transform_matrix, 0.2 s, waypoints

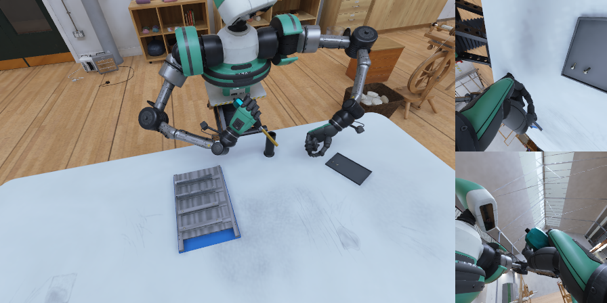R 297 -7 264, -66 73 18, 46 21 86, 0, tips 36 64 102, 20 36 71, 5 35 71, -9 29 68, -20 28 68. L 473 186 69, 65 -60 -47, 74 35 57, 0, tips 17 -40 106, 19 -53 108, 6 -43 69, -10 -41 62, -22 -40 56. Base. Camera 958 -239 694, -69 13 -71, 23 97 -5
right matrix: -0.592 0.462 -0.660 0.297 -0.652 0.207 0.729 -0.007 0.473 0.862 0.179 0.264; gripper: 0.000; thumb: 0.036 0.064 0.102; index: 0.020 0.036 0.071; middle: 0.005 0.035 0.071; ring: -0.009 0.029 0.068; little: -0.020 0.028 0.068
left matrix: 0.177 0.742 0.646 0.473 0.717 0.353 -0.601 0.186 -0.674 0.570 -0.470 0.069; gripper: 0.000; thumb: 0.017 -0.040 0.106; index: 0.019 -0.053 0.108; middle: 0.006 -0.043 0.069; ring: -0.010 -0.041 0.062; little: -0.022 -0.040 0.056
base: 0.000 0.000 0.000

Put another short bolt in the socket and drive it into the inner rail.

right matrix: -0.592 0.464 -0.659 0.299 -0.645 0.219 0.732 0.008 0.484 0.859 0.170 0.259; thumb: 0.034 0.074 0.096; index: 0.020 0.042 0.052; middle: 0.005 0.044 0.052; ring: -0.010 0.042 0.046; little: -0.022 0.039 0.047
left matrix: 0.294 0.664 0.687 0.473 0.656 0.383 -0.651 0.165 -0.695 0.642 -0.323 0.073; thumb: 0.017 -0.042 0.105; index: 0.019 -0.052 0.107; little: -0.021 -0.040 0.056
